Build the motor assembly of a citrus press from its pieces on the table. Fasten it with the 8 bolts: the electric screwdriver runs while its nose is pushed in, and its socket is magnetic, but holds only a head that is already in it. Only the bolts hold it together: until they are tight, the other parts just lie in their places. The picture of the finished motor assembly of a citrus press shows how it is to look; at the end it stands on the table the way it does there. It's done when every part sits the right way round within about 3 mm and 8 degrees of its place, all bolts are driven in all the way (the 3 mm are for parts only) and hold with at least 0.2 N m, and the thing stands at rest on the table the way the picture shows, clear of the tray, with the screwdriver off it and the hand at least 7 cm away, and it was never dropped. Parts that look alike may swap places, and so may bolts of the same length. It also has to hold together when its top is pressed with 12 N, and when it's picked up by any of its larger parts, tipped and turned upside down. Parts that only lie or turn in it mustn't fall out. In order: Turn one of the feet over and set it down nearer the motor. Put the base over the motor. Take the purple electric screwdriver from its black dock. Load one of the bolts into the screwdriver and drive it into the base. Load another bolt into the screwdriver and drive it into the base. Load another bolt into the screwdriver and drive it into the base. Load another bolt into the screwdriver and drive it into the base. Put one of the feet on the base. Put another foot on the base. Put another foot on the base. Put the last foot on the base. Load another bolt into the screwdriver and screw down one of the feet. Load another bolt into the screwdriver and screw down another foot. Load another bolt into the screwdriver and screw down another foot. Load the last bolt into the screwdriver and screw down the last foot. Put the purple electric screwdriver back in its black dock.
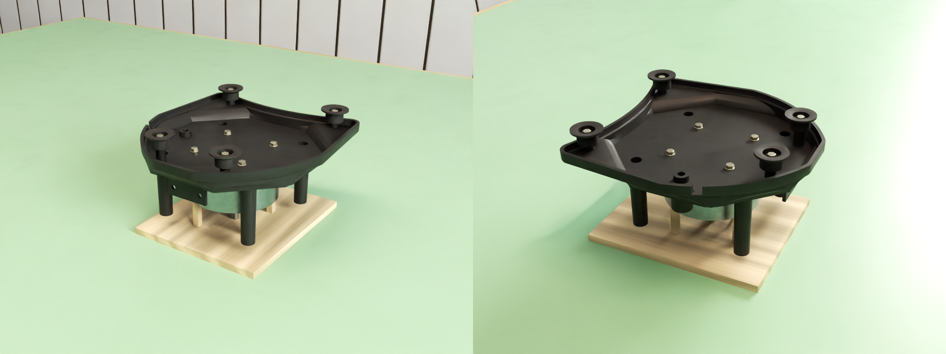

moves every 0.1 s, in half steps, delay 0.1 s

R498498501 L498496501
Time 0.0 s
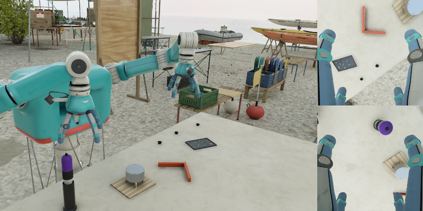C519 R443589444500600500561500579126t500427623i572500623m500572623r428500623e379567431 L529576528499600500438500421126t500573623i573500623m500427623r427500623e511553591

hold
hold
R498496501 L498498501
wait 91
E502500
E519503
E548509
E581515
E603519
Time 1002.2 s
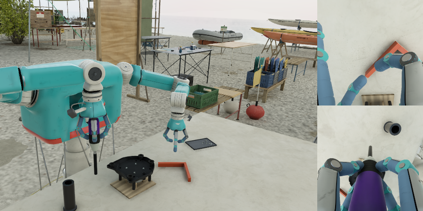C519 R451596453502600499474501597028t500478620i520500619m500519619r479500620e385547421 L529644546499600500600501501020t500518610i587500616m500484609r411500615e532590618

Ri466499474m496469478r536499473 L577510564501466497500m500502500r501500501
Ri466499474m496469478r536499472 L578510562501466497500t500498500i502500499r501500500
Ri466499474m496469478r536499472 L578508562500468500500m500502500r500500499
Ri466499474m496469478r536499473 L575508565500468500500t500499500
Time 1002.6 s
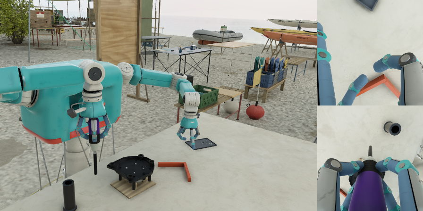C519 R451596453502600499474501597028t500478620i520500619m500519619r479500620e385547421 L546647559499600500597501525016t500515610i587500616m500486609r414500617e529588629

Ri466499474m496469478r536499473 L573508565500466500500t500499500m500502500r502500501
Ri466499474m496469478r536499473 L571508566500466500500t500498500r503500502
Ri466499474m496469478r536499472 L571510566499468498500m500502500
Ri466499474m496469478r536499472 L573512565499468498500
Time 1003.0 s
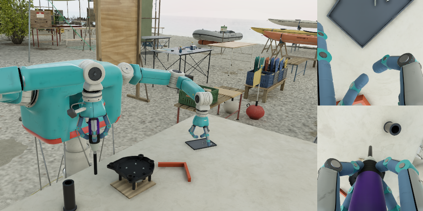C519 R451596453502600499474501597028t500478620i520500619m500519619r479500620e385547421 L564650575499600500586501551012t500514610i587500616m500488609r417500618e527586636

Ri466499474m496469478r536499473 L573516565500466500500t500498500m500502500
Rt499524484i466499474m496469478r536499473 L567526561502466499500
Ri466499474m496469478r536499473 L558540553501468497500m500502500
Ri466499474m496469478r536499472 L544540541499474498500t500498500
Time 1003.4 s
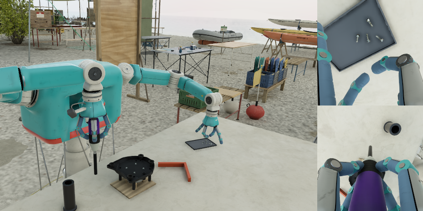C519 R451596453502600499474501597028t500478620i520500619m500519619r479500620e385547421 L577656586499600500573501569009t500512610i587500616m500489609r417500618e526588636

Ri466499475m496469478r536499473 L529530525499482498500m500502500
Ri466499475m496469478r536499473 L512514513500490500500t500501501i505500496m500498502r487500491
Ri466499475m496469478r536499473 L504504505
Ri466499475m496469478r536499473
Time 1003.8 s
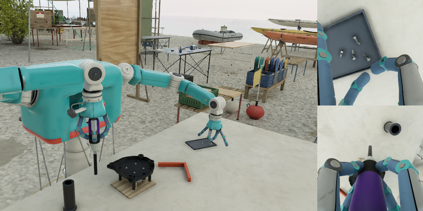C519 R451596453502600499474501597027t500478620i520500619m500519619r479500620e385547421 L581661589499600499566501575010t500512611i589500615m500489611r406500611e527591634

Ri466499475m496469478r536499473 Lr496500496
Ri466499475m496469478r536499473
Ri466499475m496469478r536499473 Li503500497
Ri466499475m496469478r536499473 Lr498500498
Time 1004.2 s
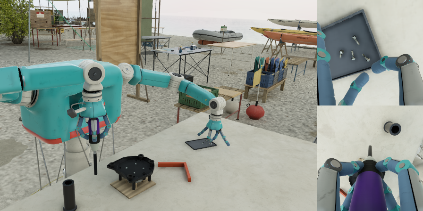C519 R451596453502600499474501597027t500478620i520500619m500519619r479500620e385547421 L581661589499600499566501575011t500512611i590500614m500488611r407500611e527591634

Ri466499475m496469478r536499473 Li504500497r498500498
Ri466499475m496469478r536499473 Lr498500498
Ri466499475m496469478r536499473
Rm496469478r536499473 Li503500497r498500498
Rm496469478r536499473 Li503500497r498500498
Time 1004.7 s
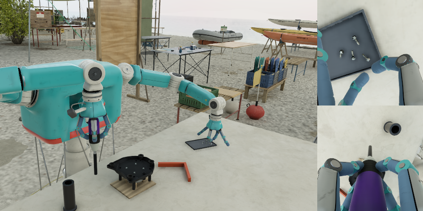C519 R451596453502600499474501597027t500478620i520500619m500519619r479500620e385547421 L581661589499600500566501575011t500512611i592500612m500488611r409500613e527591634

Rm496469478r536499473 Li503500497r498500498
Rt499524485i466499474m496469478r536499473 Li502500498r498500498
Ri466499474m496469478r536499473
Rm496469478r536499473 Li502500498r496500497
Rm496469478r536499473 Li502500498
Rm496469478r536499473
Rm496469478r536499473 Lr497500497
